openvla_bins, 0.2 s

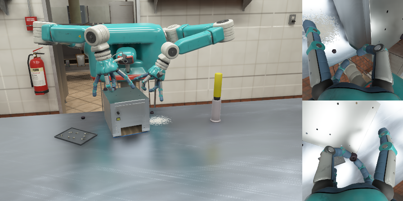R -146 -39 943, 22 91 35, -4 37 -93, 13, tips 0 -14 111, 77 0 121, 0 13 111, -77 0 121. L -19 -44 1138, -48 85 22, -58 -12 -81, 28, tips 0 21 111, 93 0 111, 0 -20 111, -96 0 108. Base. Camera 1229, -2 -94 -33

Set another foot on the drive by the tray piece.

126 148 128 124 122 154 0 128 128 128 128 128 128 128 128 128 128 128 128 137 154 151 145 117 81 56 128 128 128 128 128 128 128 128 128 128 128 128 128 128 128
